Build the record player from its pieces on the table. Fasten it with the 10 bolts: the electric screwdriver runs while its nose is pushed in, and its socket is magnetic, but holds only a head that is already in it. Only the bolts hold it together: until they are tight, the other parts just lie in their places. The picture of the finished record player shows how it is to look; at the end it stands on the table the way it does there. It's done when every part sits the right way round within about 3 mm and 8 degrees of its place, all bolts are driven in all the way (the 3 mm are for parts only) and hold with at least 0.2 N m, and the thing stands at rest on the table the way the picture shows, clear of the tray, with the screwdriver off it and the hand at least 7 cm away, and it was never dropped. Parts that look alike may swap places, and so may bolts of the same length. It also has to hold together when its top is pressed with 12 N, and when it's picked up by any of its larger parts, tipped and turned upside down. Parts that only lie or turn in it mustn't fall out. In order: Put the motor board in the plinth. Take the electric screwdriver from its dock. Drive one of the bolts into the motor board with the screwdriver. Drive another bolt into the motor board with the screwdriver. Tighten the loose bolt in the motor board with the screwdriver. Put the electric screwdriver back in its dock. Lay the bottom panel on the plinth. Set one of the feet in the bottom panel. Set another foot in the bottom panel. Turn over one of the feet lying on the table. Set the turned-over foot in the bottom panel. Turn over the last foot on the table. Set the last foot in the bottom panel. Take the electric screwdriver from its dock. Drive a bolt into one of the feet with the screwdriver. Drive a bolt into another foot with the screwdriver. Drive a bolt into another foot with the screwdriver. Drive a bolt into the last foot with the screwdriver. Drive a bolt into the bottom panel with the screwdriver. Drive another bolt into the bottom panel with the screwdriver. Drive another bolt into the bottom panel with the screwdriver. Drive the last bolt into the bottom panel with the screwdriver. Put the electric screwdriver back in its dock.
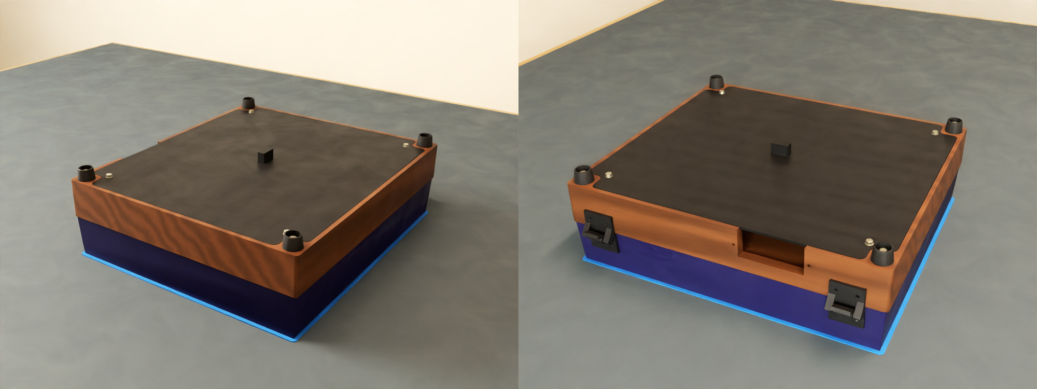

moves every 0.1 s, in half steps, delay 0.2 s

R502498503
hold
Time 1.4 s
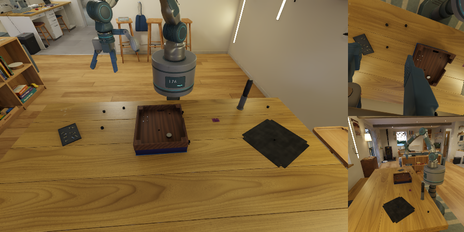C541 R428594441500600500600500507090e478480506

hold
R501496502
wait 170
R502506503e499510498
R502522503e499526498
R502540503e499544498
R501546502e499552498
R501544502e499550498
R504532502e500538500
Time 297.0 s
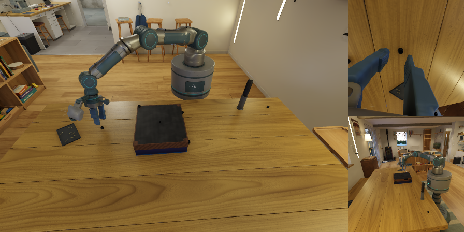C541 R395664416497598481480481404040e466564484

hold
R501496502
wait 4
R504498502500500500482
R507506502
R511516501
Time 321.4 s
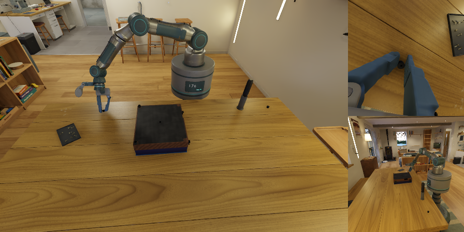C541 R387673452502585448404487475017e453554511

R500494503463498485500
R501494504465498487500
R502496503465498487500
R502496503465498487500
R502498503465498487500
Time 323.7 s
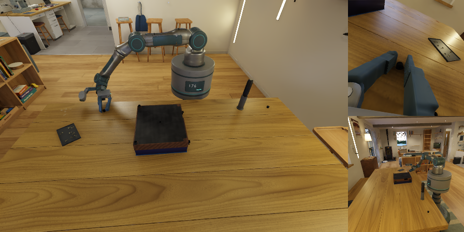C541 R386672453520542411403496476022e445583526

R499490498505500504500
R501492502512502506500
R503490500522502509500
R502492503529502511500
R501490502533502513500
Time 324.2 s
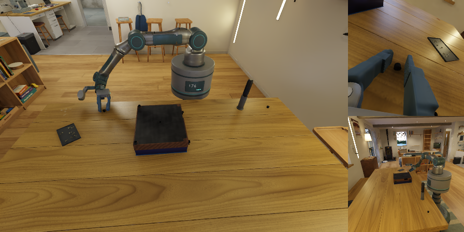C541 R386671452517550415403494477032e445577524

R502492503535502513500
R502490503535502513500
R501490504535502513500
R501492504535500513500
R501494504535500516500
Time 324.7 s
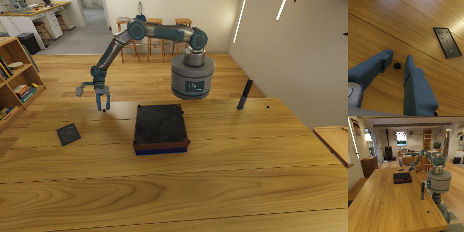C541 R386670452510571431403491477032e448562519

R501492504535502516500
R502492506535502513500
R499492506535502513500
R500494507534500514500
R501492504535500516500
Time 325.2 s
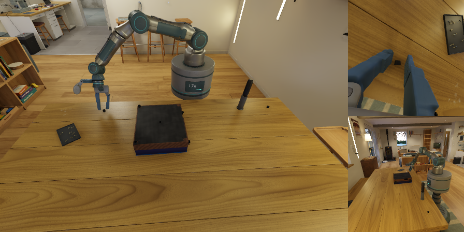C541 R385669453498591458405486474032e455550510

R501492504535500516500
R501492504534502514500
R500494507533502513500
R501496504526500511500
R501496504518500507500
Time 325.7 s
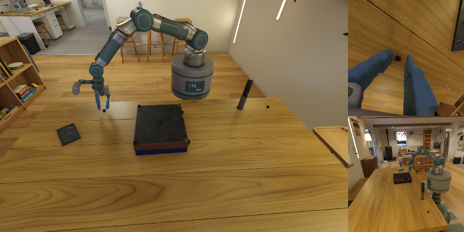C541 R385667454486598486407482470032e461546501

R501498504508500504500
hold
hold
R504496502
hold
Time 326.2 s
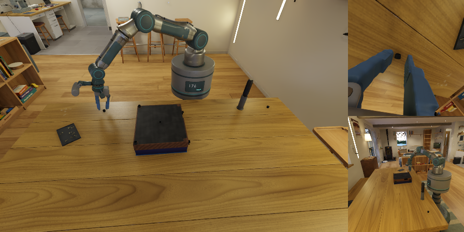C541 R385667454482598493407481468032e462547498

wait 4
R501498502500500500490
R504500502500498500500
R507504502500496500500
R510512500500492500500
R513518497500488500500
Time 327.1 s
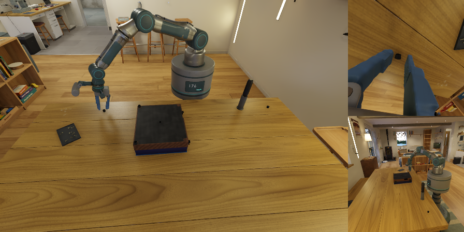C541 R385668454482598493408481467032e462547498

R512522499500488500500
R507518500501492502500
R504516502
R504514502
R502512503
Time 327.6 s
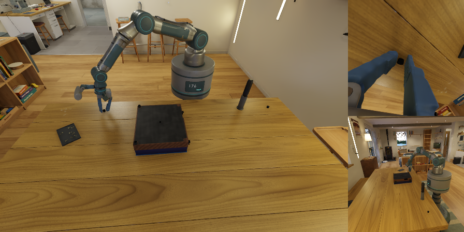C541 R387673454483598493411481459022e462549497

R502506503
R502502503
hold
hold
hold
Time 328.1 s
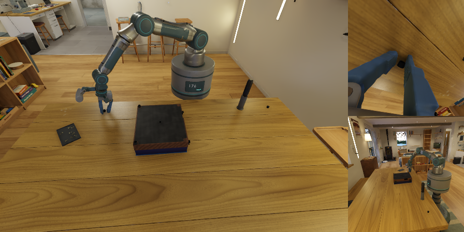C541 R387676454483598493411481459022e461551497

hold
R501496502500500500490
R503496500
hold
R504498502
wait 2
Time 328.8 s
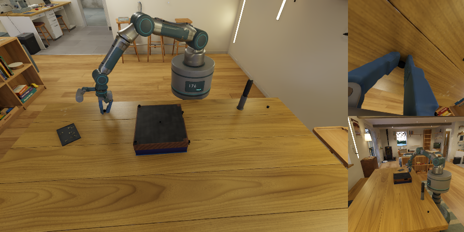C541 R388676454483598493411481459016e461551497

hold
R502498503
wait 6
R501496502499500498500
R501494502496500498500
R501490502491500494500
R502486503481502492500
R502484503472504486500
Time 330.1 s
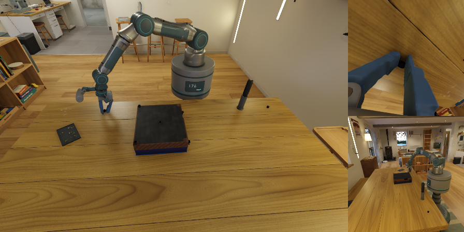C541 R388676454483598492410482460016e461551497

R501488502468506484500
R502490499467504483500
R503492500467504483500
R503492500465504484500
R503492500465504484500
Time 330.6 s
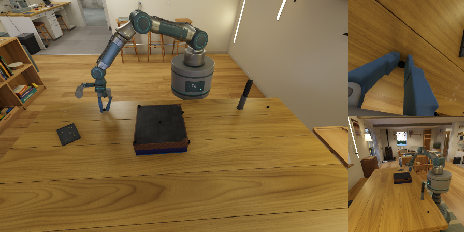C541 R388674454494596471407484467016e457550505

R503490500465504484500
R501490502465502484500
R501492502463502485500
R500492503463502485500
R501494502463500485500
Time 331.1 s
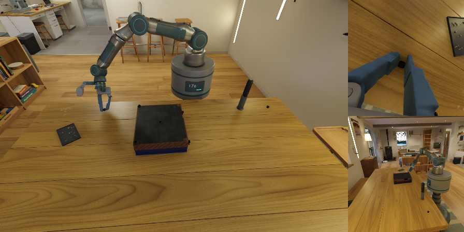C541 R388672454506581442404489474016e451557516

R501494502463498485500
R501496502465498487500
R501498502465498487500
R501500502466498488500
R502502503471498489500
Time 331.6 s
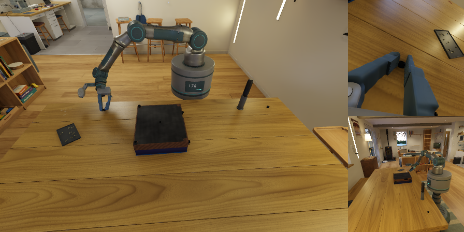C541 R388671454515561422403493476016e446568522

R501500504480500493515
R502498503490500497506
hold
hold
hold
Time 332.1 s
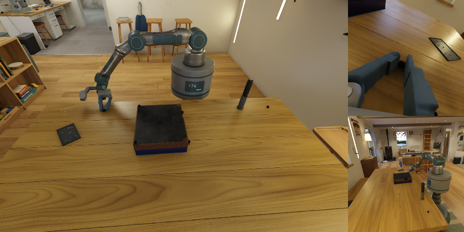C541 R387672454520543412403496476016e444581526

hold
hold
hold
hold
hold
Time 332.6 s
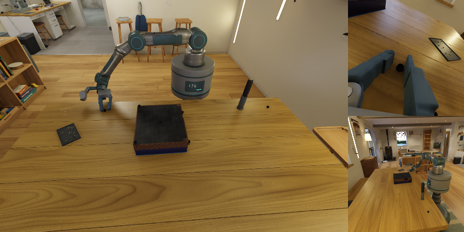C541 R387672454520543412403496476022e444581526

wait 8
R501494502500500500510
R499492498
R499490498503500500500
R500492500507502502500
R501490502515502506500
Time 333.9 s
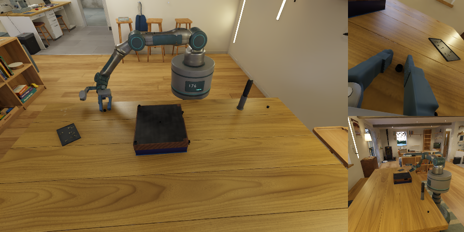C541 R387671454520543412403496476032e444581526

R502490503524502509500
R502490503531502511500
R502492503534502514500
R502492506534500514500
R502490506535500513500
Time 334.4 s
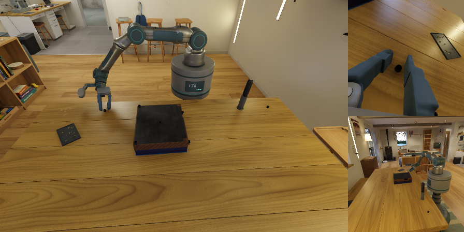C541 R387670454514562423403493477032e447566522

R501490504537502515500
R502490503537502515500
R502492503535502513500
R501494504534502514500
R499494506535500516500
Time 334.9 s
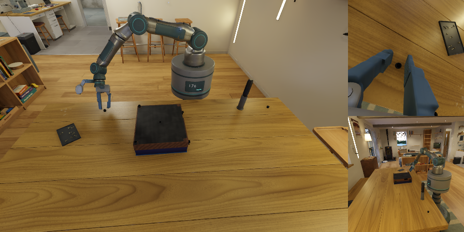C541 R387668455504583445404488476032e452552515

R500492507537500515500
R501492504535500513500
R501492504534502514500
R501494504534502514500
R500494507534500514500
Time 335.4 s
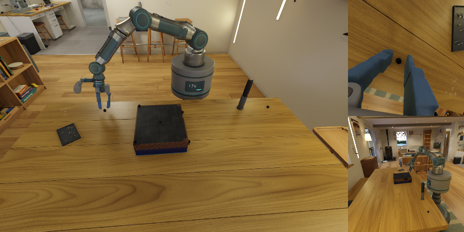C541 R386668455493595469405484472032e457546508

R500494507530500513500
R499494506523500510500
R501496504513500507500
hold
hold
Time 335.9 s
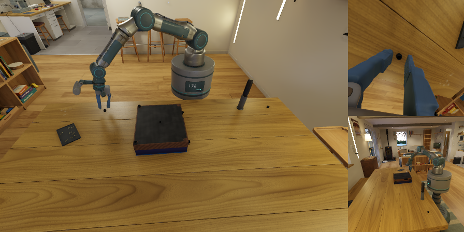C541 R386667456483598493407481468032e462545500

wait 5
R501496502
R501496502500500500490
R502502503
R504508505
R503516508
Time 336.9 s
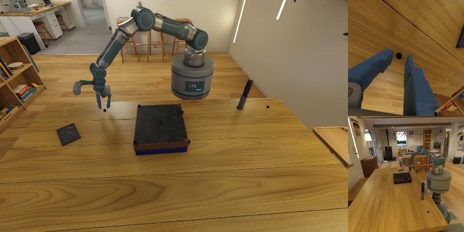C541 R386667456482598494407481468032e463545499

R503520508
R502522506
R501518504
R502516503
R502514503
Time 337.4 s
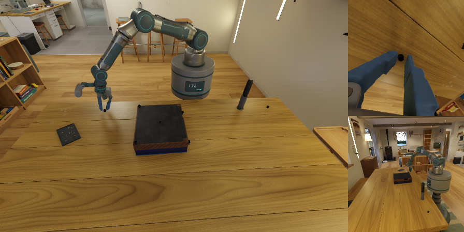C541 R386672458482598494407481468022e461548499

R502510503
R501506502
hold
hold
hold
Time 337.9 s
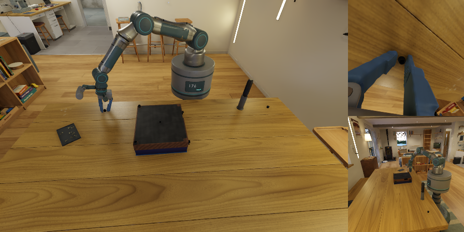C541 R386676458482598494407481468022e461550499

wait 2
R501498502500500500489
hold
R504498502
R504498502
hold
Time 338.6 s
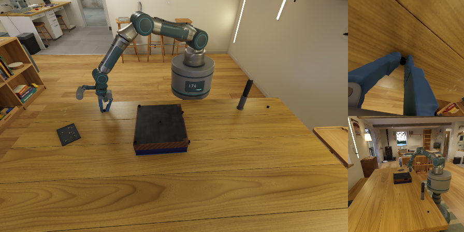C541 R386676458482598494407481468014e461550498

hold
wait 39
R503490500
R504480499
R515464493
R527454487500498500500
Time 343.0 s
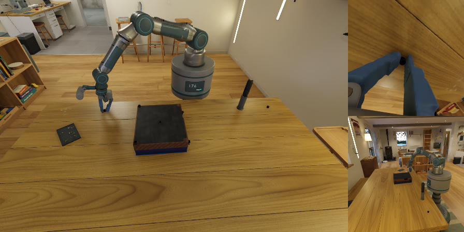C541 R386675458482598494407481468014e461549499

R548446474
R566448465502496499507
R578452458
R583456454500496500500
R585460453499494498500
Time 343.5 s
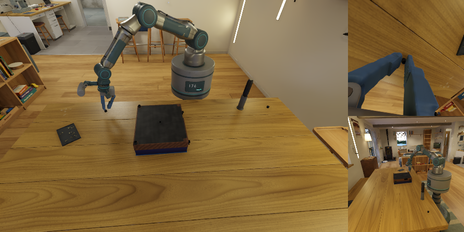C541 R395665452482598494408481466012e467539496

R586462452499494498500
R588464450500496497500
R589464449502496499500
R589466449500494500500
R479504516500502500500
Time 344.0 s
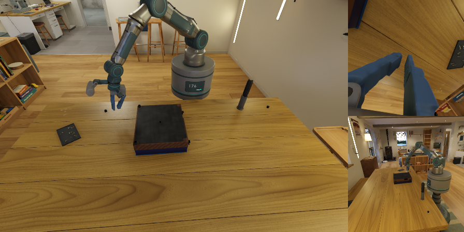C541 R419655438482598493409481463012e483525489

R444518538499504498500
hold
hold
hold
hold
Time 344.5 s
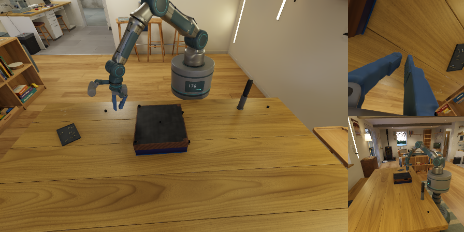C541 R418655439483598493409481463012e481526490

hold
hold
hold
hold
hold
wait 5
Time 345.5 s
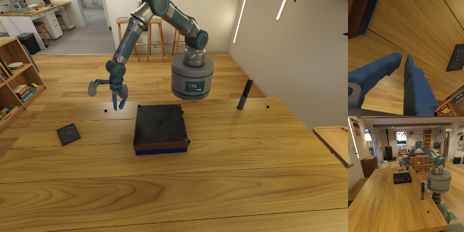C541 R419655439483598493409481463012e481526490

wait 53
R501496502500500500528
R493500508500498500500
R481504517500496500500
R457510530500492500500
R439514539500488500500
R422520550500486500500
R413522554500484503500
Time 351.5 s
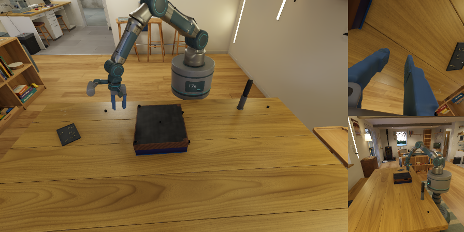C541 R412657443483598493411482459040e476529493

R414522556500484503500
R423520551500484503500
R442512539498488501500
R461506528498492501500
R482500516
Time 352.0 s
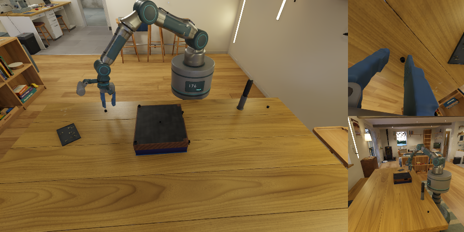C541 R391663455484598490417481447040e465539500

hold
R501498502
hold
hold
hold
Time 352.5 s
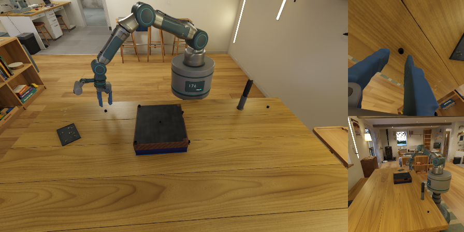C541 R388664458484598489419481445040e463541502

R502496503
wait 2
R501500502500500500482
R502508499
R502518496
R502530493
R502536493
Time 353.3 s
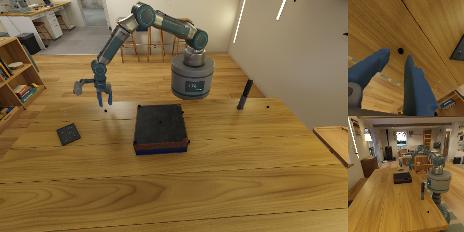C541 R388665458484598490419481445027e463541501

R505534496
R504526499
R503518500
R501510502
R501502502
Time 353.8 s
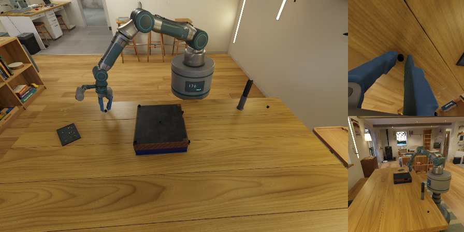C541 R388674456484598490419481445022e461548499

hold
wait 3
R501498502
R501500502
R502502503
R504502502
